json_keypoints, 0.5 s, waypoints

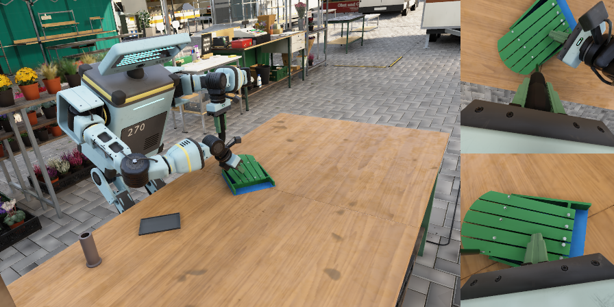R 522 134 814, 16 60 -78, 97 -25 0, 0. L 412 164 981, 1 0 -100, 0 -100 0, 31. Base. Camera 1285 -902 1484, -56 72 -41, 81 58 -9
{"right": {"points": [502.9, 62.4, 908.4, 512.1, 136.9, 814.3, 531.5, 131.9, 814.4]}, "left": {"points": [411.3, 164.4, 1101.2, 412.1, 138.6, 981.3, 411.9, 189.9, 981.2]}, "base": [0.0, 0.0, 0.000]}

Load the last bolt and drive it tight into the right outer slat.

{"right": {"points": [502.2, 62.2, 898.4, 511.2, 136.5, 804.1, 530.5, 131.5, 804.1]}, "left": {"points": [411.4, 164.5, 1100.5, 411.8, 154.3, 980.5, 411.8, 174.3, 980.5]}, "base": [-0.1, -0.2, 0.000]}
